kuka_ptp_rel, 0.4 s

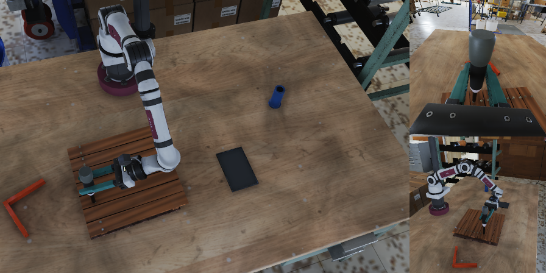R joints -4 61 70 -103 103 -80, 480 -198 171, -11 -95 -30, -99 11 1, 29. Camera 1003 -117 1210, -47 24 -85, 32 94 8

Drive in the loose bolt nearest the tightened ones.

GRIP(0.0)
